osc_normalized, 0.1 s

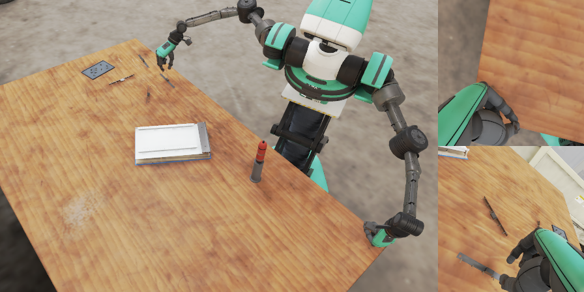R 173 -736 72, 0 0 -100, 89 -45 0, 9, tips 15 29 124, 15 64 125, 7 44 74, -10 40 66, -21 39 60. L 539 387 48, -70 -44 -56, -47 -30 83, 0, tips 15 -41 124, 16 -53 125, 6 -44 70, -10 -41 62, -21 -40 57. Base. Camera 1365 166 1115, -61 -29 -74, -48 87 6

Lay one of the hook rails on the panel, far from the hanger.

[0.007, 0.004, -0.031, 0.000, 0.000, 0.000, 0.81, 0.000, 0.000, 0.000, 0.000, 0.000, 0.000, 0.000, 0.000, 0.000, 0.000, 0.000, 0.000, 0.000, 0.000, 0.000, 0.000, 0.000, 0.000, 0.000, 0.000, 0.000, 1.00, 0.000, 0.000, 0.000, 0.000, 0.000, 0.000, 0.000, 0.000, 0.000, 0.000, 0.000, 0.000, 0.000, 0.000, 0.000, 0.000, 0.000, 0.000]
